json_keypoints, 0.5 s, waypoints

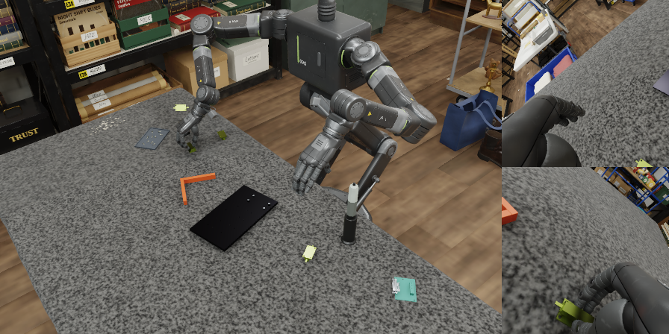R 505 -243 37, 0 -1 -100, 97 -23 0, 12, tips 14 33 125, 23 58 125, 6 62 127, -10 42 56, -22 42 51. L 510 479 315, -1 0 -100, -100 0 1, 96, tips 15 12 123, 21 -106 124, 4 -106 125, -13 -107 122, -28 -104 102. Base. Camera 1217 1222 1155, -45 -65 -61, -80 60 -5
{"right": {"points": [504.9, -242.3, 157.3, 489.6, -239.4, 37.2, 520.7, -246.9, 37.3], "thumb": [14.4, 32.9, 124.8], "index": [23.2, 57.9, 125.0], "middle": [6.0, 61.9, 126.6], "ring": [-10.2, 42.5, 55.9], "little": [-21.8, 41.8, 51.0]}, "left": {"points": [510.5, 479.3, 434.6, 451.6, 479.2, 315.1, 567.5, 479.0, 314.1], "thumb": [15.0, 12.0, 123.1], "index": [21.1, -105.7, 124.2], "middle": [4.0, -106.2, 125.3], "ring": [-12.5, -106.9, 121.5], "little": [-28.1, -104.4, 102.2]}, "base": [0.0, 0.0, 0.000]}

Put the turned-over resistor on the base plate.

{"right": {"points": [503.3, -241.7, 198.6, 493.7, -240.1, 78.6, 513.2, -244.9, 78.6], "thumb": [15.8, 44.6, 121.5], "index": [23.0, 55.7, 124.0], "middle": [5.6, 53.6, 123.4], "ring": [-10.2, 42.9, 55.3], "little": [-21.4, 41.8, 50.9]}, "left": {"points": [509.9, 479.7, 435.2, 451.0, 479.6, 315.6, 567.0, 479.4, 314.7]}}
